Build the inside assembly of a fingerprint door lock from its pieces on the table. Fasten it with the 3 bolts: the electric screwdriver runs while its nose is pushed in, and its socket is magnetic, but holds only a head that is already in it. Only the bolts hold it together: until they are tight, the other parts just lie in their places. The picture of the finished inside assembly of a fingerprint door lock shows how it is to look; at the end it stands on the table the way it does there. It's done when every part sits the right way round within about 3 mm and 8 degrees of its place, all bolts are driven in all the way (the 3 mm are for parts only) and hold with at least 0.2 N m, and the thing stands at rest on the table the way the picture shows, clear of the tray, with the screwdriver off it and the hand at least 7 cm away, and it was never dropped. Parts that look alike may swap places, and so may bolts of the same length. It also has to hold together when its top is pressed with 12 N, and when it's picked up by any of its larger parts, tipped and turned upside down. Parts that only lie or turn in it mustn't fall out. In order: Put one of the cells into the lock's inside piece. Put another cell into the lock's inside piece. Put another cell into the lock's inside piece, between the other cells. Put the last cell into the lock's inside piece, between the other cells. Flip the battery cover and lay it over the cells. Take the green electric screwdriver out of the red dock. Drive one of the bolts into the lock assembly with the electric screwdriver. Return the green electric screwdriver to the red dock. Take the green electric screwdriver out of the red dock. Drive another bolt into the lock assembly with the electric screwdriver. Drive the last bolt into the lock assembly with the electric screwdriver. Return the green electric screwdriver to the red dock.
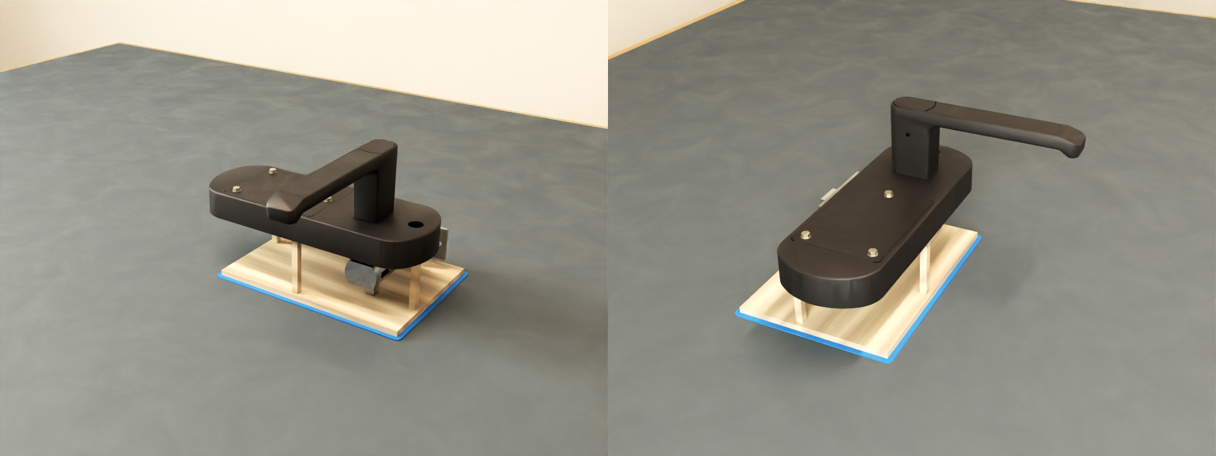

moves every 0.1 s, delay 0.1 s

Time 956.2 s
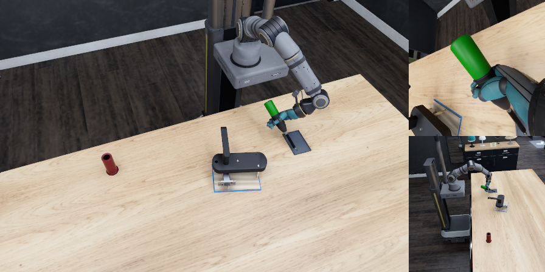C552 R570738451422529444481573565000t513542600i519548602m504533601e564658498

R503498496
R502500497
R500501498
R500501498
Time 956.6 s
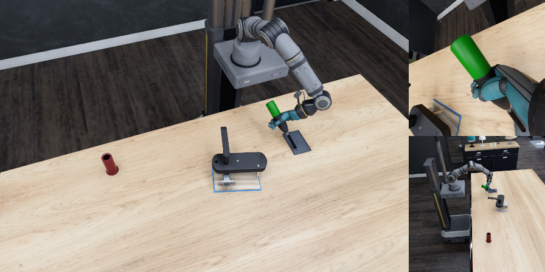C552 R572738449422530445481572567000t513542600i519548602m504533601e565660497

R500501497
R502501496
R504500495
R504500496
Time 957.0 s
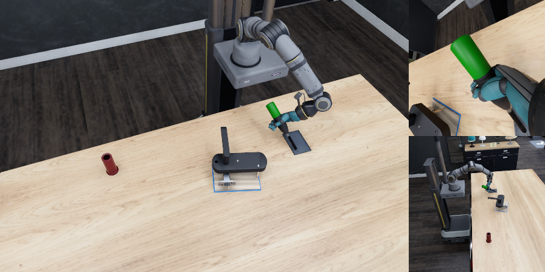C552 R572738448422530445481572567000t513542600i519548602m504533601e565661497

R503499496
hold
hold
R500499500
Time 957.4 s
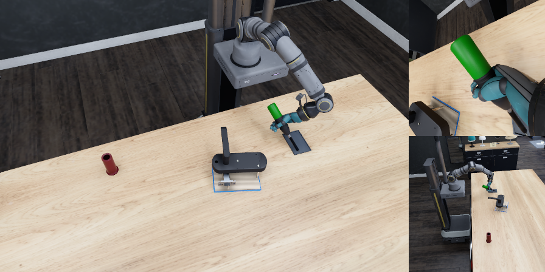C552 R573738447422530445481572567000t513542600i519548602m504533601e566662496

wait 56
R500499499501499500500
R499499497501497500500
R498499493501493500500
R495499490501490499500
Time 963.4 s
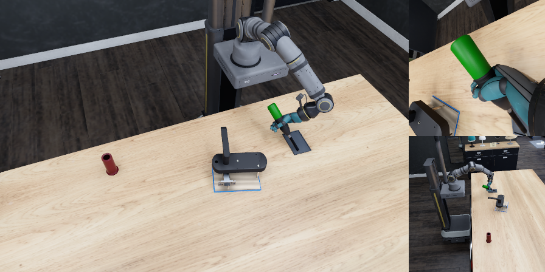C552 R573739446423530444480572567000t513542600i519548602m504533601e566662496

R494499488500487499500
R494499487500485500500
R495499486500485500500t493510495
R495498486501485500500
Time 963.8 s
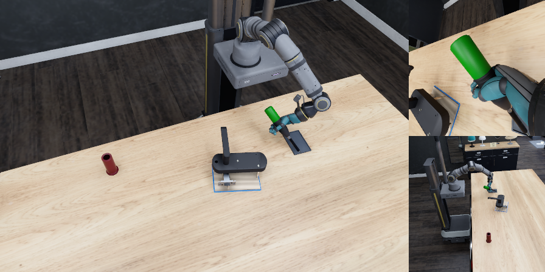C552 R572739442431531434472572563000t513542600i519548602m504533601e565660497

R495499486501485500500
R496499486501485500500
R498499486500485500500
R498499486500485499500
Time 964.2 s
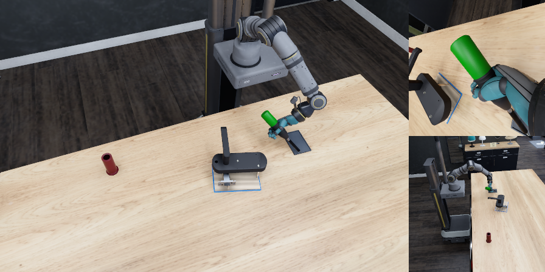C552 R571739437444530423460572557000t513542600i519548602m504533601e563658498

R499499486501485499500
R500498485501485500500
R501498485501485500500
R501499485500485500500
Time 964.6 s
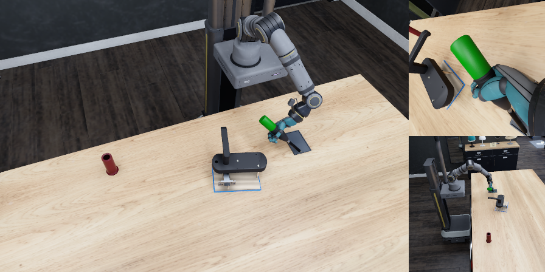C552 R571739432459531414451572549000t513542600i519548602m504533601e561655499

R502499486500486500500
R503499488500488500500
R504499492501491500500
R503499495
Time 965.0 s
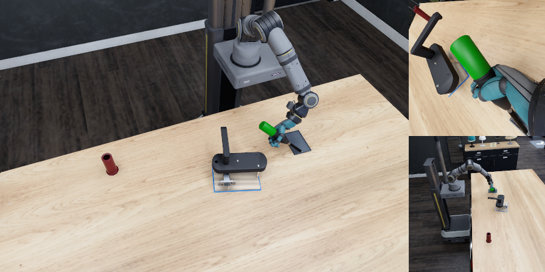C552 R573739427474530408443572540000t513542600i519548602m504533601e559654500

R504499498
R505499500
R507499502
R508499503e501503499
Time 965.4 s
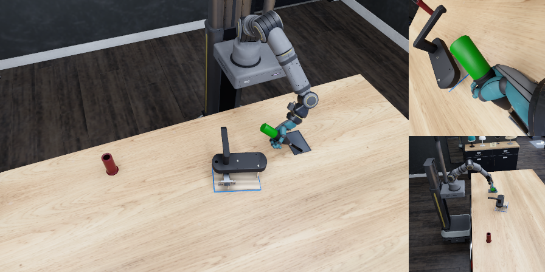C552 R574739425478531407442572538000t513542600i519548602m504533601e559654500

R509499503
R508499503
R509498503
R508498503
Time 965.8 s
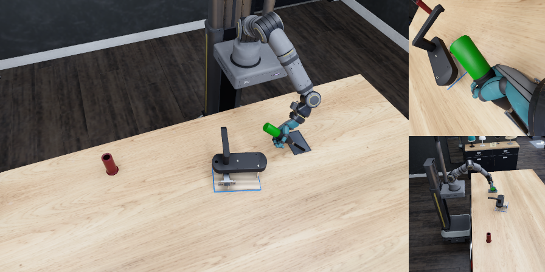C552 R577739426478531407442572538000t513542601i519548602m504533601e560655499

R508499503
R506499502
R504499501
R502499501
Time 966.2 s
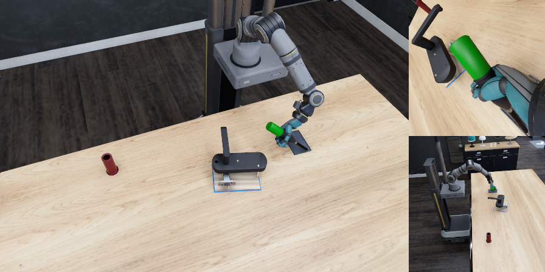C552 R580739427478531407442572538000t513542601i519548602m504533601e561656499

hold
hold
hold
hold
hold
